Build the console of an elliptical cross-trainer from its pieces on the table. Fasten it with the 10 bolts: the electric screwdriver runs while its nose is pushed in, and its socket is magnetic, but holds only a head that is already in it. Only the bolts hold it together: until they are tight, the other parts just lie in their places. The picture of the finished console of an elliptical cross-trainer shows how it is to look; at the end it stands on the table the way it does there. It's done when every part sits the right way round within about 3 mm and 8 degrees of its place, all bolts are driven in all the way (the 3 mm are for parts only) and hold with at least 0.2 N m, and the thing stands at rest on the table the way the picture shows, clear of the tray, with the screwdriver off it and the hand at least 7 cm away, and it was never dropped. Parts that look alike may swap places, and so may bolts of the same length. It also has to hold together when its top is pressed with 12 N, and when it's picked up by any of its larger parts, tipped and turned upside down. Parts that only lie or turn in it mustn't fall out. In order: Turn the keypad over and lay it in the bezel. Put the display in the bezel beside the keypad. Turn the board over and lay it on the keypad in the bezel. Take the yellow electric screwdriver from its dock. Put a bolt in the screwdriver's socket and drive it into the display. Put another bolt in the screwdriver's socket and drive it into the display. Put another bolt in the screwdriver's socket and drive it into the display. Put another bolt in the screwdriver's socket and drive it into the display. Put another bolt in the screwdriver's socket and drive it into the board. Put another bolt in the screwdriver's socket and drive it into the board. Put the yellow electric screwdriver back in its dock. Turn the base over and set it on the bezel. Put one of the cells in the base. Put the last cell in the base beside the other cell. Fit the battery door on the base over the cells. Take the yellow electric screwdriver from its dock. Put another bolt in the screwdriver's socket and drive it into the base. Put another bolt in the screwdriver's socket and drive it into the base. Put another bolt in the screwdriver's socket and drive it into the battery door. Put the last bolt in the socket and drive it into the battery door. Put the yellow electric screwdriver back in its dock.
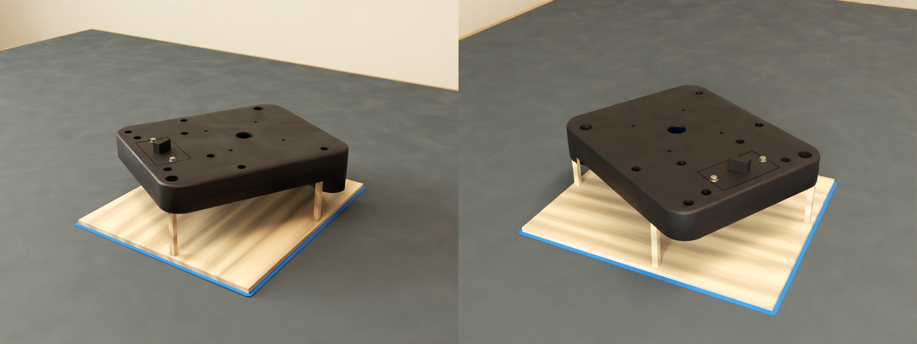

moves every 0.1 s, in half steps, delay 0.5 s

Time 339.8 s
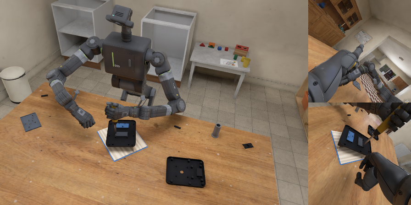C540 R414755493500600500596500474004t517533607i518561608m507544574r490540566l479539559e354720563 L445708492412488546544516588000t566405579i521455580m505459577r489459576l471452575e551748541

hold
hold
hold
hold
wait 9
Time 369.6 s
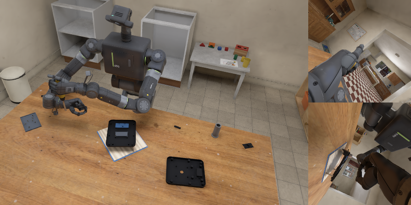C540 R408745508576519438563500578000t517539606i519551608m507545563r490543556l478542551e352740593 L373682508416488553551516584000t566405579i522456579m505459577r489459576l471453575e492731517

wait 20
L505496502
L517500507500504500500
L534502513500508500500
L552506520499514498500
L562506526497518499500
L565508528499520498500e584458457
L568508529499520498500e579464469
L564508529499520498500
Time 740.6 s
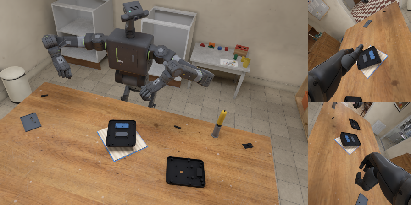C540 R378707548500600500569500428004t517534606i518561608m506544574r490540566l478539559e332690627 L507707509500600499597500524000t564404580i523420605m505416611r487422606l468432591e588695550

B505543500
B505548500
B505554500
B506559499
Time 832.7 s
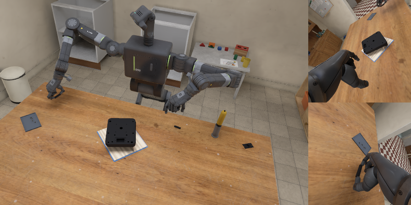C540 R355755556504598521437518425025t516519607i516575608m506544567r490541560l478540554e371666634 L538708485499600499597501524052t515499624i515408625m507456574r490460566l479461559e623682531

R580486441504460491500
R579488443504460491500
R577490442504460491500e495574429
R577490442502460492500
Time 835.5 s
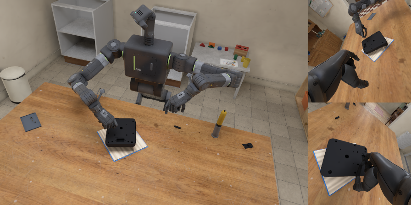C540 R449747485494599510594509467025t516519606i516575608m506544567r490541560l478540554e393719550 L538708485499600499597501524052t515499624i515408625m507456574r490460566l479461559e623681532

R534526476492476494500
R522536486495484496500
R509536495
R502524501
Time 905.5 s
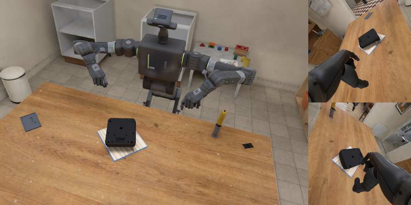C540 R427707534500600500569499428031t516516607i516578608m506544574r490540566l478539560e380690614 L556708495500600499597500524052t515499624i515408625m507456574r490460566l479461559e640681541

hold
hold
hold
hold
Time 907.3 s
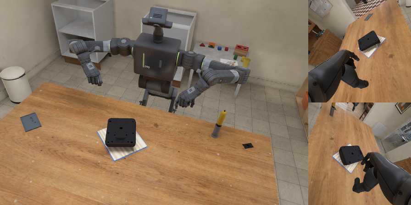C540 R423707535500600500569500428031t516516607i516578608m506544574r490540566l478539560e377690615 L552708496499600499597501524052t515499624i515408625m507456574r490460566l479461559e637681542

hold
hold
hold
hold
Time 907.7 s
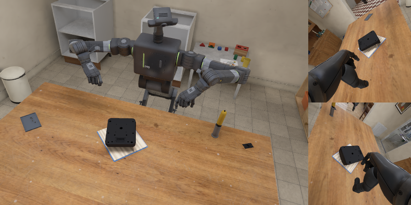C540 R423707535500600500569500428031t516516607i516578608m506544574r490540566l478539560e377690615 L553708496499600499597501524052t515499624i515408625m507456574r490460566l479461559e637681542

hold
hold
hold
hold
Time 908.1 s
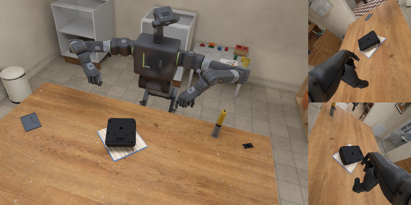C540 R423707535500600500569500428031t516516607i516578608m506544574r490540566l478539560e377690615 L553708496499600499597501524052t515499624i515408625m507456574r490460566l479461559e637681542

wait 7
Li500499500
Lt500502500i500497500
Lt500506500i500493500
Lt500510499i500490499
Lt500510498i500491498
Lt500507499
hold
hold
hold
hold
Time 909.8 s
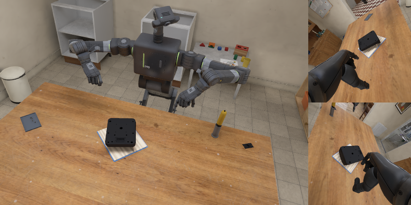C540 R423707535500600500569500428031t516516607i516578608m506544574r490540566l478539560e377690615 L553708496499600499597501524067t515508624i515396624m507456574r490460566l479461559e637681542

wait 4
Lt500497501i500501500
L504502498503494499500t500490501i500506500
L508508491508486498500t500488501i500510500
L517518484516474496500t500488500i500509499
L525526478524464496500t500491496i500510490
L533532473526456495500t500490490i500512483
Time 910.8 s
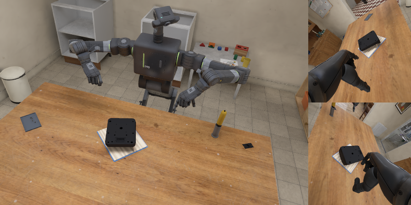C540 R423707535500600500569500428031t516516607i516578608m506544574r490540566l478539560e377690615 L553708496499600499597501524070t515512623i515398625m507456574r490460566l479461559e637681542

L538534472529450494500t501488483i501510484
L540536473529448494500t501491486i502509491
L541534471529446494500t501490492i502510498
L543536472529446492500t501490497i501512500
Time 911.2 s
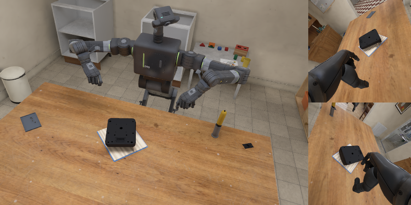C540 R423707535500600500569500428031t516516607i516578608m506544574r490540566l478539560e377690615 L555710494501600506594497535049t515498624i515411625m507456574r490460566l479461559e637682542

L543536475529446492500t501488499i500507500
L543538475526446492500i501505500
L545536476524446491500t500495500i500503500
L547536477522446490500t500501500i500501500
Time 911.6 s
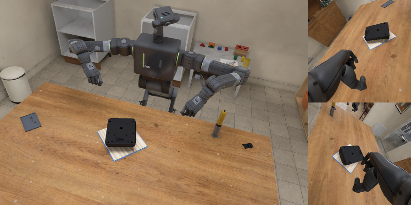C540 R423707535500600500569500428031t516516607i516578608m506544574r490540566l478539560e377690615 L561717489498597526577485562028t516484608i517426607m507456574r490460566l479461559e638683543

L548538480522446490500t500500499i501506498m500500499r500500499l500500499
L549540481522444490500t501491496i503513494m500500497r500500497l500500497
L550540479521446489500t502482492i504518490l501500497
L554540481520444486500t500500501i498494502m499500502r500500501l500500501
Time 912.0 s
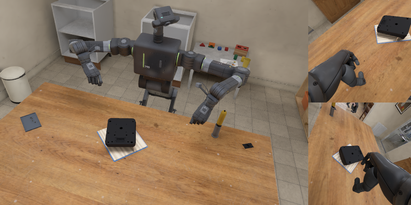C540 R423707534500600500569500428031t516516607i516578608m506544574r490540566l478539560e377690615 L570724485490590541549468581011t517471606i518435608m507456574r490460566l479461559e638684543

L554542484520444486500t499506503m499500502l500500502
L557540488518444485500t499508504i498489505m500500502
L560542490517444484500l500500501
L564540492515444483500e502496504
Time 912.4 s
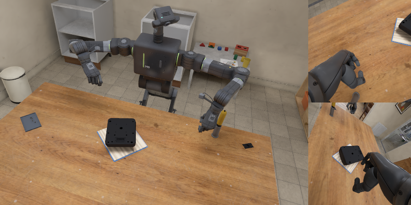C540 R423707535500600500569500428031t516516607i516578608m506544574r490540566l478539560e377690615 L578732480479584549515453587000t518466604i520446604m507456572r490460564l478461557e638685543

L563538496515444483500
L564536499512444484500
L566538500511444481500
L569538502510442480500
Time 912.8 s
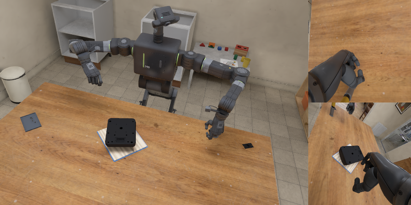C540 R423707534500600500569500428031t516516607i516578608m506544574r490540566l478539560e377690615 L589740477467580550479442579007t517469606i518437607m506456574r490460566l479461559e638686543

L568536504509444477500
L569534507509444477500
L575532508507444476500
L578528510506444475500
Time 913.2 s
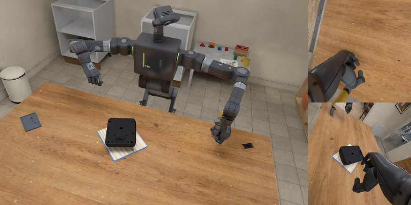C540 R423707535500600500569500428031t516516607i516578608m506544574r490540566l478539560e377689615 L601748476458580543446439559008t517469606i518437607m506456574r490460566l478461559e638686544

L577526512504446474500
L578524515504446474500
L577522516503446472500
L578518522502448471500
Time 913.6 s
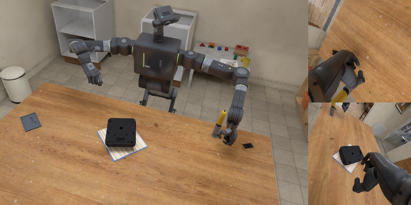C540 R423707535500600500569500428031t516516607i516578608m506544574r490540566l478539560e377689615 L615755476455583531421446529008t517469606i518437607m506456574r490460566l478461559e639687544

L579516525501448468500
L584514528499448467500
L581510528499450467500
L580508530498452466500
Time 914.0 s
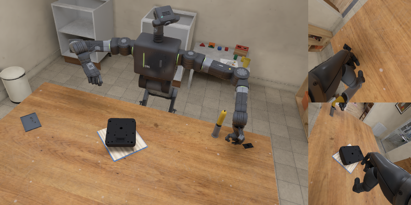C540 R423706535500600500569500428031t516516607i516578608m506544574r490540566l478539560e377689615 L631761478460590518408460496008t517469606i518437607m506456574r490460566l478461559e639688545

L573506530497454467500
L563510527497460470500
L552520522497470477500
L532526513499482486500
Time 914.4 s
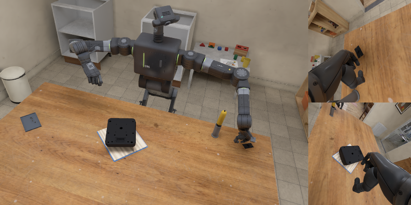C540 R423706535500600500569500428031t516516607i516578608m506544574r490540566l478539560e377689615 L647765482475597506409479463008t517469606i518437607m506456574r490460566l478461559e639688545

L515528507500490493500
L502522501e494502487
hold
hold
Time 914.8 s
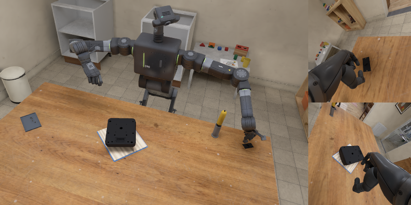C540 R423706535500600500569500428031t516516607i516578608m506544574r490540566l478539560e377689615 L662767487495600500421496438008t517469606i518437607m506456574r490460566l478461559e639690545

hold
hold
hold
hold
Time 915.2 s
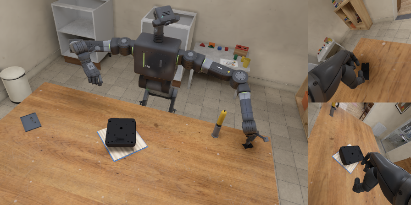C540 R423707534500600500569500428031t516516607i516578608m506544574r490540566l478539560e377690614 L666772488499600500425499433008t517469606i518437607m506456574r490460566l478461559e638691543

hold
hold
hold
hold
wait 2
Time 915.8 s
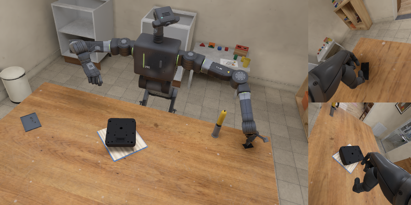C540 R423706535500600500569500428031t516516607i516578608m506544574r490540566l478539560e377690614 L666772488499600500425499433008t517469606i518437607m506456574r490460566l478461559e638691543

hold
L499500502
L498510503
L499522506
L497530505
L500530504501498498500
L499522502
L502516501
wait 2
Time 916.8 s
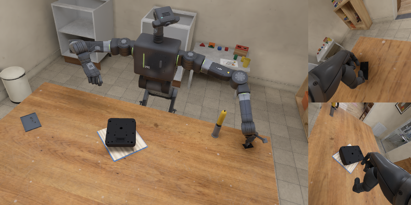C540 R423706535500600500569500428031t516516607i516578608m506544574r490540566l478539560e377690614 L666776489499600500425499433008t517469606i518437607m506456574r490460566l478461559e637692542

hold
hold
hold
hold
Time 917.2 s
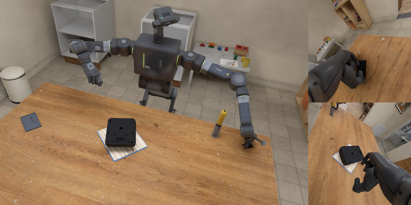C540 R423706534500600500569500428031t516516607i516578608m506544574r490540566l478539560e377690614 L666780489500600500426500433008t517469606i518437607m506456574r490460566l478461559e636693540

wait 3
Lt500495500i500504500
hold
Li500505500
Li500505500
Lt500499500i500505500
Lt500498500i500505500
Lt500502500i500501500
Lt501499498i501502498m500500499r500500499l501500499
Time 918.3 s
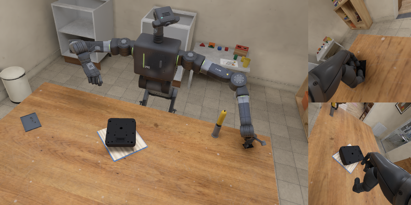C540 R423706535500600500569500428031t516516607i516578608m506544574r490540566l478539560e377690614 L666780489500600500426500433002t517465606i518440608m506456574r490460566l478461559e636693540

Lt501496497i501504497m500500497r500500497l501500497
hold
Lt500495498i500505498m500500497r500500497l501500497
Lm500500497r500500497l500500498
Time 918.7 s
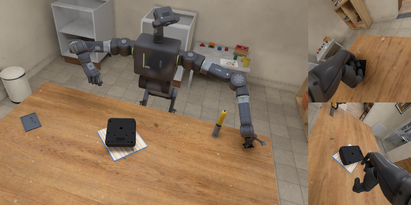C540 R423706535500600500569500428031t516516607i516578608m506544574r490540566l478539560e377690614 L666780489500600500426500433000t517464607i519444609m507456574r490460566l478461559e636693541

L497496501i501505498m500500497l500500498
L497490501m500500497r500500497l500500498
L497482501m500500497l500499498
L500474500m500500497r500499497l500499498
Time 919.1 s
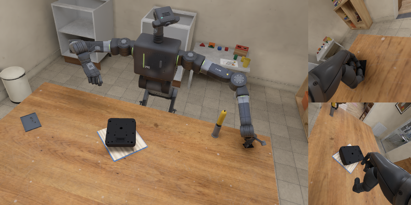C540 R423706534500600500569500428031t516516607i516578608m506544574r490540566l478539560e377690614 L666780489500600500426500433000t518464605i519445607m507456571r490460563l479461557e636693540

L500466500m500500497l500499498
L500460500
L498460499m500499498r500499499l500499499
L497464501
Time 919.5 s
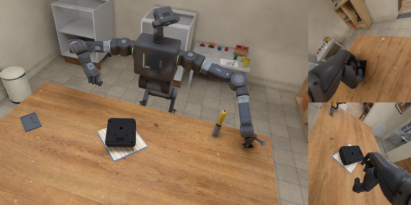C540 R423706534500600500569500428031t516516607i516578608m506544574r490540566l478539560e377690614 L666779489500600500426500433000t517464606i519445608m507456567r490460560l479461554e636693541

L497474501r500499499l500499499
Lr499499499
Lr499498499
hold
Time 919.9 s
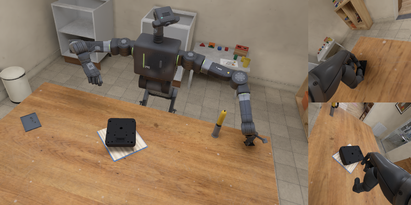C540 R423706535500600500569500428031t516516607i516578608m506544574r490540566l478539560e377690614 L666773489500600500426500433000t517464606i519445608m507456564r490459557l479459552e638691543

Lt501496498
hold
hold
hold
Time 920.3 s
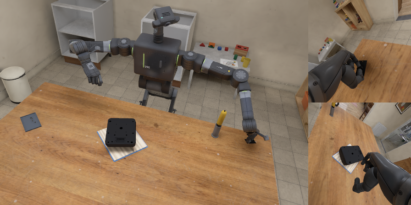C540 R423706535500600500569500428031t516516607i516578608m506544574r490540566l478539560e377690614 L666769489500600500426500433000t517464606i519445608m507455563r490458556l478458551e639690545

hold
hold
Li501505497
hold
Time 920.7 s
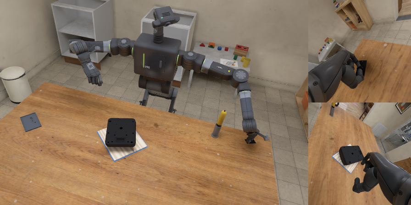C540 R423706535500600500569500428031t516516607i516578608m506544574r490540566l478539560e377690614 L666769489500600500426500433000t517464606i519445608m507455563r490457556l478458551e639690545

hold
hold
hold
hold
hold
hold
Lt501496499
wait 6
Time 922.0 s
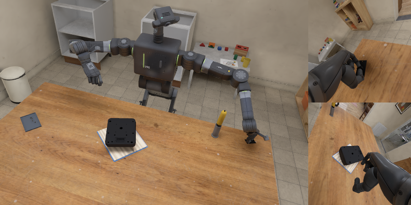C540 R423706535500600500569500428031t516516607i516578608m506544574r490540566l478539560e377690614 L666769489500600500426500433000t518465606i519446608m507455563r490457556l478458551e639690545

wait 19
L498496499
L489490495499506502500
L475484492500514504500
L456476485501524505500
L442470481503530507500
L430464473504536509500
L425464473504538512500
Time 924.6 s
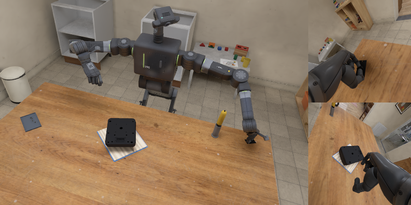C540 R423706534500600500569500428031t516516607i516578608m506544574r490540566l478539560e377690614 L665769489500600500425500434000t518464606i519446608m507455563r490457556l478458551e639690545

L422464474504540512500
L422464474503540511500
L423468476504540509500
L421470475504540509500
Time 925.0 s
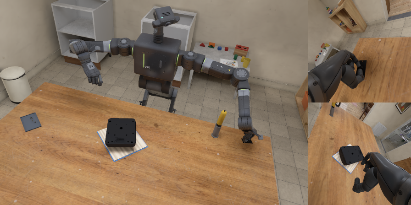C540 R423706535500600500569500428031t516516607i516578608m506544574r490540566l478539560e377690614 L655764485495600502414497449000t518464606i519446608m507455563r490457556l478458551e640689546

L421474475504542509500
L421476475503542511500e490490482
L419478479504540509500
L416480479504540509500
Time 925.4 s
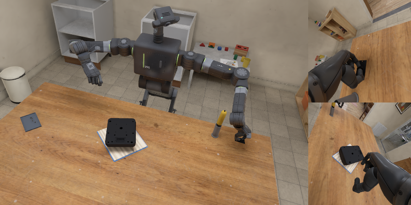C540 R423706535500600500569500428031t516516607i516578608m506544574r490540566l478539560e377690614 L640757480489599506404491473000t518464606i519446608m507455563r490457556l478458551e639688545

L415482481504540509500
L415482481504542509500
L416480484504542509500
L416482488502542508500
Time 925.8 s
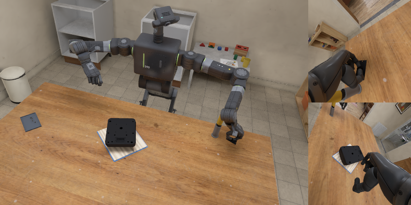C540 R423706534500600500569500428031t516516607i516578608m506544574r490540566l478539560e377689615 L624752476485598512401485500000t518464606i519446608m507455563r490457556l478458551e637686542

L416482488502540508500e482492472
L411484488502540508500
L414484487502540508500
L412486486502542508500
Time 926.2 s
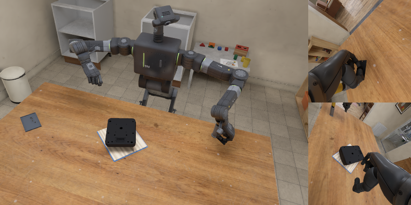C540 R423707534500600500569500428031t516516607i516578608m506544574r490540566l478539560e378689615 L608749473484597519406480526000t518464606i519446608m507455563r490457556l478458551e634686537

L414488487500542507500
L413492489500542507500
L414492492498540508500
L414490492498540508500e468492469
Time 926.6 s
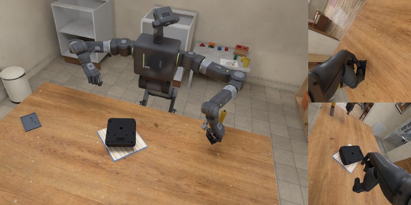C540 R423706534500600500569500428031t516516607i516578608m506544574r490540566l478539560e377690614 L591746471485596525418474550000t518464606i519446608m507455563r490457556l478458551e630685531

L413488493498540508500
L412488495499542506500
L409492499499542506500
L409496499496542507500
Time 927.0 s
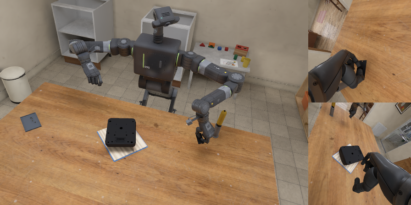C540 R423707534500600500569500428031t516516607i516578608m506544574r490540566l478539560e377690614 L574745469489595529436471571000t518464606i519446608m507455563r490457556l478458551e624685525

L409496499496540507500
L409496499496540507500
L408496500495540509500e456498473
L408498500493540507500
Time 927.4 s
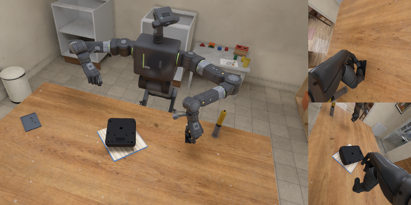C540 R423707534500600500569500428031t516516607i516578608m506544574r490540566l478539560e377690614 L557743468493595531459469586000t518464606i519446608m507455563r490457556l478458551e617684518

L406496504493542507500
L408498505491540506500
L410496506490540508500t500496498
L412496505490540508500
